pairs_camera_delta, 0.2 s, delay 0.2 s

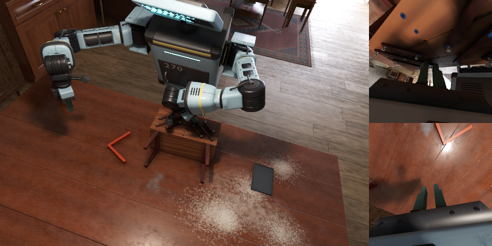R -478 -69 1082, -10 68 73, 50 67 -55, 18. L 43 -19 1199, 45 39 80, -51 -62 59, 12. Base. Camera 1019, 9 -68 -73

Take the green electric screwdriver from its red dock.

R: position x=+0 y=+0 z=+0 | L: position x=+4 y=-22 z=-21 | base forward=+0 left=+0 turn_left=+0.0
